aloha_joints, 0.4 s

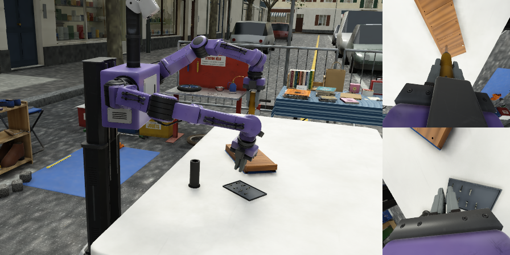R joints 93 43 73 76 92 88 -66, 562 -205 837, -15 33 -93, 90 -35 -27, 10. L joints 128 17 49 70 -16 -98 -36, 588 134 1025, -1 0 -100, -98 19 1, 29. Torso joints 691. Base. Camera 610 -1597 1392, -17 95 -28, 98 19 3
[2.234, 0.301, 0.853, 1.217, -0.280, -1.706, -0.622, 0.31, 1.619, 0.750, 1.281, 1.324, 1.612, 1.537, -1.158, 0.10, 0.691, 0.000, 0.000, 0.000]

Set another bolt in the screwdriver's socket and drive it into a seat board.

[2.166, 0.328, 0.824, 1.147, -0.327, -1.677, -0.716, 0.00, 1.704, 0.653, 1.126, 1.295, 1.345, 1.526, -0.781, 0.10, 0.691, 0.000, 0.000, 0.000]
